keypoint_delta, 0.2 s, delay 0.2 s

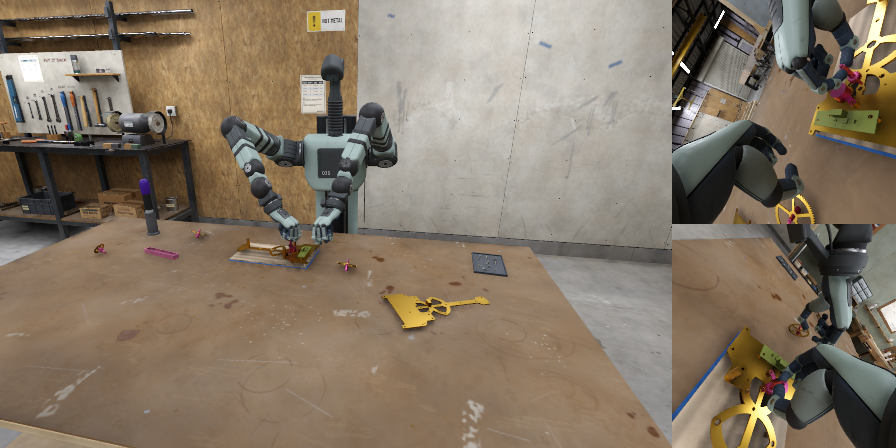R -154 471 1126, 0 100 1, 88 0 -48, 0, tips 14 30 90, 16 45 92, 5 37 56, -8 35 50. L -41 456 1066, 6 98 -21, 62 13 77, 8, tips 15 -25 91, 15 -54 92, 5 -36 62, -8 -34 55. Base. Camera 526, 0 34 94, 100 0 0

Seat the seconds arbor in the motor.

R499501502501501497509499493t501502499i501497498m500500500r500500500 L500500500503501503497500496t500501500i501501500m500500500r500500500 B500500500
